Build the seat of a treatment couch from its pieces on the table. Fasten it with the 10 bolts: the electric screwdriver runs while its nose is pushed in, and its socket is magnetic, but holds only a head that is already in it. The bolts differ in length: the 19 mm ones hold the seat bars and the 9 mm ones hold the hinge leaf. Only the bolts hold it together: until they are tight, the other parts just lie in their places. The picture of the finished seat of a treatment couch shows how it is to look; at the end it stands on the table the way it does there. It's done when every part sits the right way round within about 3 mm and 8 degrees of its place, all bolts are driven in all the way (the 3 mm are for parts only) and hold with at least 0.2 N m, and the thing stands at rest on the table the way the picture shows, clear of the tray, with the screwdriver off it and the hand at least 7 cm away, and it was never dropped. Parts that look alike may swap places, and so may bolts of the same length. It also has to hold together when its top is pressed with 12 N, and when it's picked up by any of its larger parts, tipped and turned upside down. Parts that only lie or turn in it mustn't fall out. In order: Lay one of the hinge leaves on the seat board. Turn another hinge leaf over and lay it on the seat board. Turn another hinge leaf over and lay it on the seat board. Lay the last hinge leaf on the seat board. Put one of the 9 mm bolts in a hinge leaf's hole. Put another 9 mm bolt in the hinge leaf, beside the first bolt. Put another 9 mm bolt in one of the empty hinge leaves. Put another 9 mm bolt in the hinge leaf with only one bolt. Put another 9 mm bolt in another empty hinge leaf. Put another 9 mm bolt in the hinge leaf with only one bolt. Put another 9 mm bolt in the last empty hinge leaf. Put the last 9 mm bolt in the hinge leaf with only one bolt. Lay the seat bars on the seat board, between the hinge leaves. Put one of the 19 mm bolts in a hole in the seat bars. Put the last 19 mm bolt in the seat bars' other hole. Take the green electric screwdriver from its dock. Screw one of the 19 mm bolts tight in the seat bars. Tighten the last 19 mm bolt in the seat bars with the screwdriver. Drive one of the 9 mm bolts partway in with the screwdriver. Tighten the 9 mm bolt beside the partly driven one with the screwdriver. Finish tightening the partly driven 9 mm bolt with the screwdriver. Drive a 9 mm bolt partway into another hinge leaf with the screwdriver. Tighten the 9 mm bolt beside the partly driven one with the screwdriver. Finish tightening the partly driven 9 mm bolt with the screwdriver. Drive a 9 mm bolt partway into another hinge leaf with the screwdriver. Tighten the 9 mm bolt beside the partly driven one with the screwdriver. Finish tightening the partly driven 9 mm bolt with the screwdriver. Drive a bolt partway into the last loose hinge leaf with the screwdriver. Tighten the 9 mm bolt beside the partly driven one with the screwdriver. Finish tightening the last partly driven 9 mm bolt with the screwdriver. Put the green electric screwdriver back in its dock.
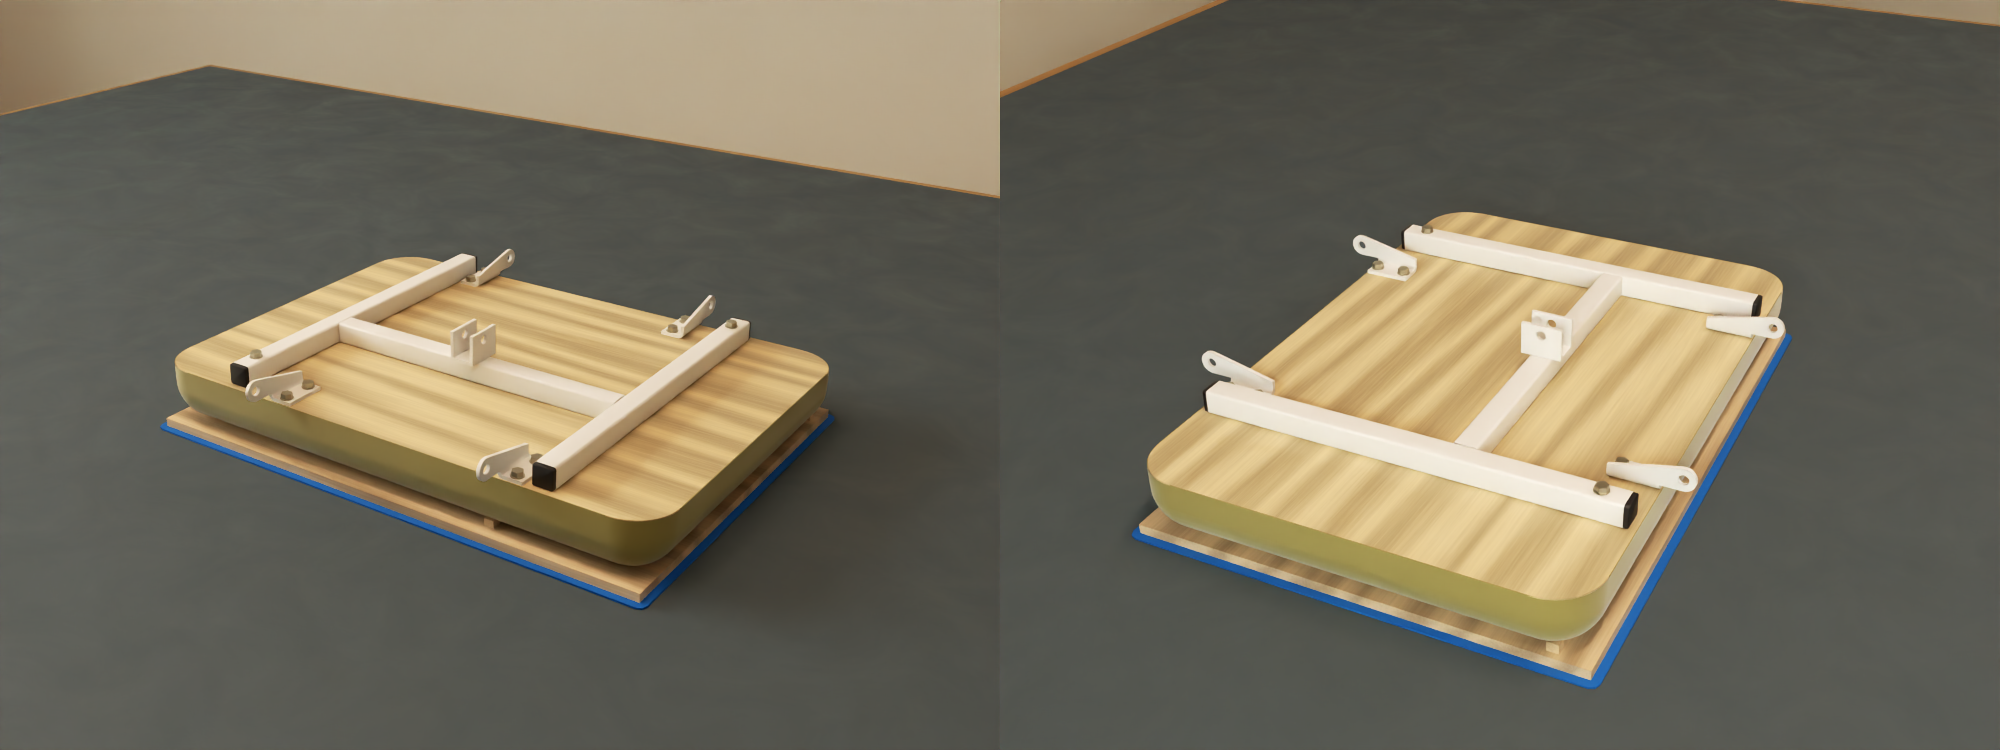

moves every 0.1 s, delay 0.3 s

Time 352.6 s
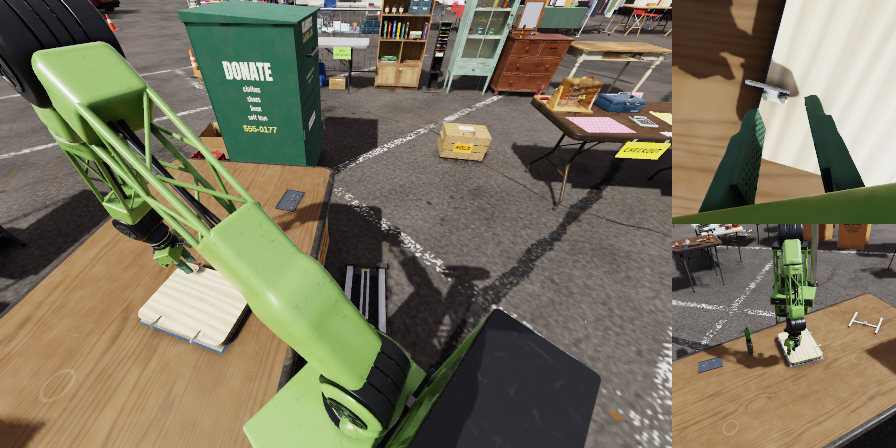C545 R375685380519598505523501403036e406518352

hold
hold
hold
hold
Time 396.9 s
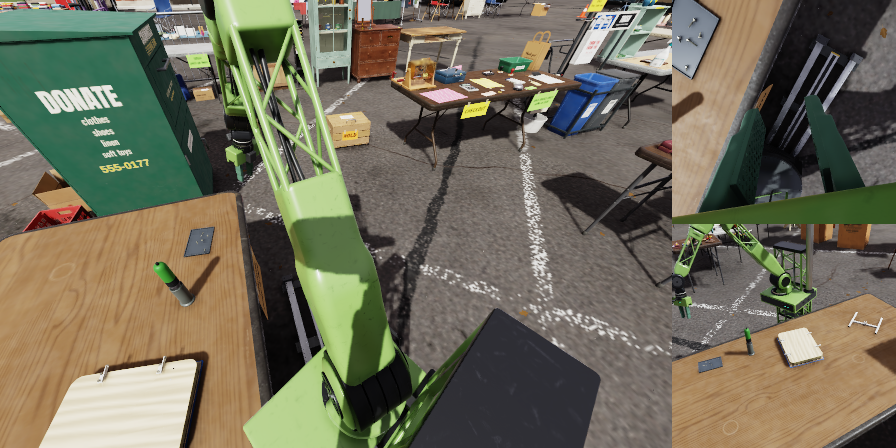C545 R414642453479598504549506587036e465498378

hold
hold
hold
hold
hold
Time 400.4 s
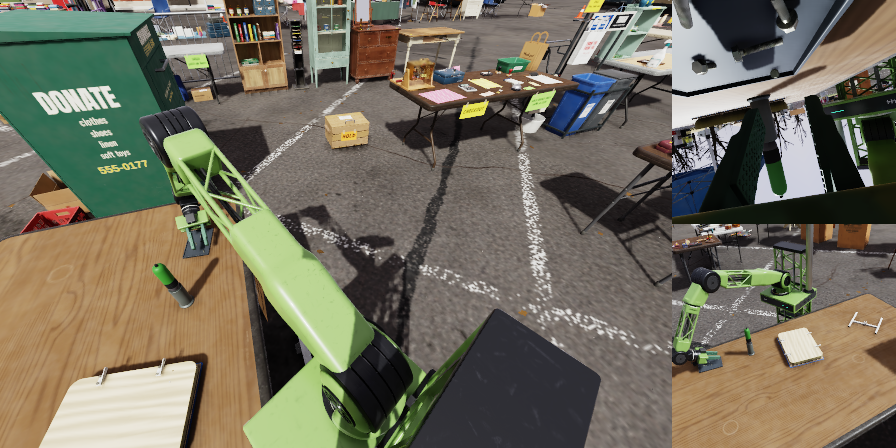C545 R371690406536548420591500541036e401574402

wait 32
R501501500500500500475
R501504500
R501508500
R501509500
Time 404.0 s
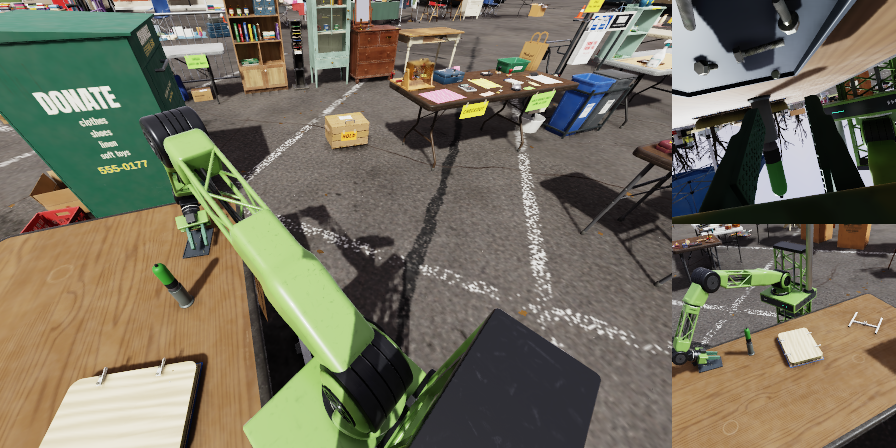C545 R371690406536548420591500541028e401574402

R501509500
R500508500
R500508500
R500506500
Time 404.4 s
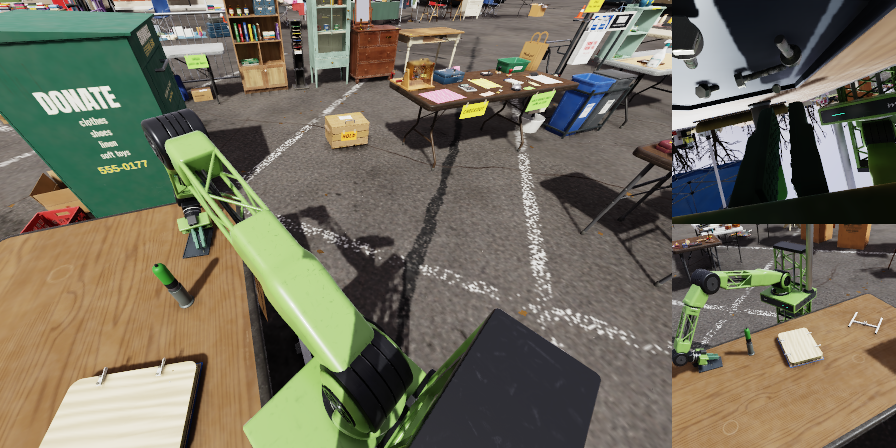C545 R371693406536548420591501541011e401576403

R500505500
R500503500
R500502500
hold
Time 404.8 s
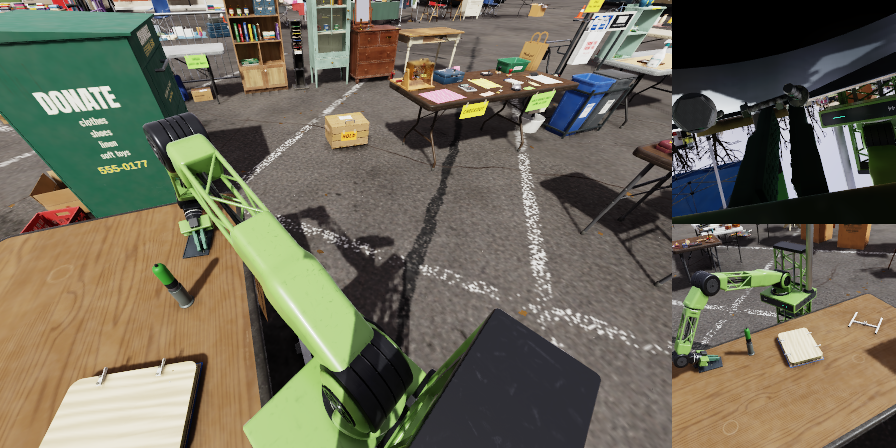C545 R371696406536548420591500541011e400579403

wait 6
R499501500
R499501499500499500495
R499501499500499500494
R499501500500500500491
hold
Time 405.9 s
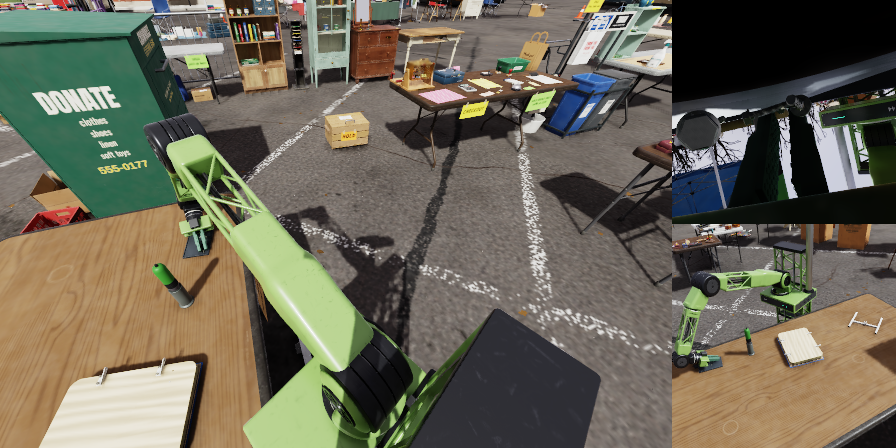C545 R371697406536548420591500541011e400579403

hold
hold
hold
hold
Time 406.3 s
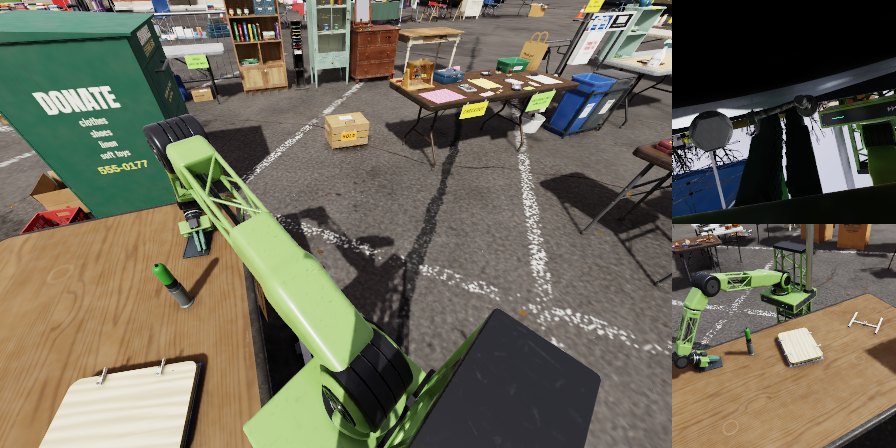C545 R371697406536548420591500541006e400579403

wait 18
R500500500
R500499500
R500496500
R501491500501499501500
R502486500501498502500
R504481500503495506500
R507478501506491510500
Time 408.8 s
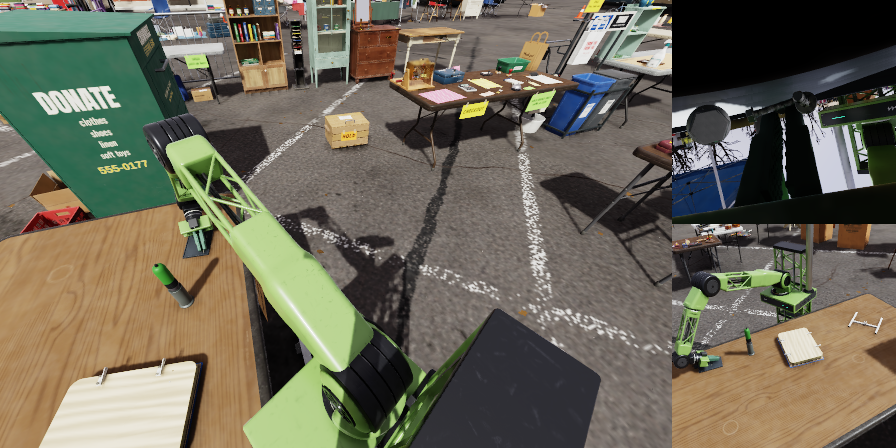C545 R371696406536548420591500541006e400579403

R511472501509487515500
R513470502511483520500
R514468502512480522500
R515468502513479523500
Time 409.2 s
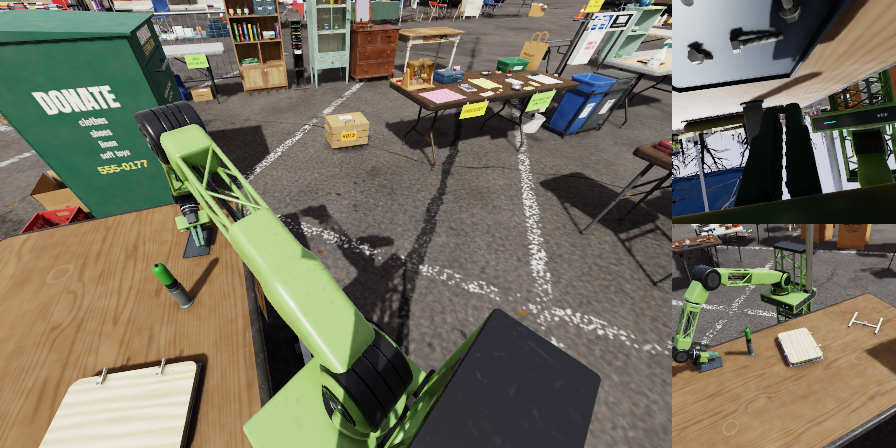C545 R373689406538554425587506548006e402568399

R514469503513479524500
R513468503513480524500
R512467502513480523500
R511465501514479524500
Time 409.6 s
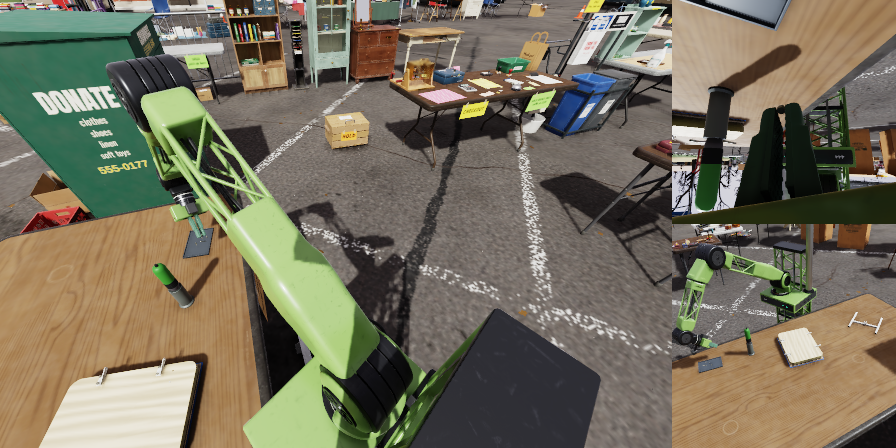C545 R380674407533579449562522575006e415534384

R509465501513479524500
R509466501513480523500
R508468501512482522500
R508470500510484519500
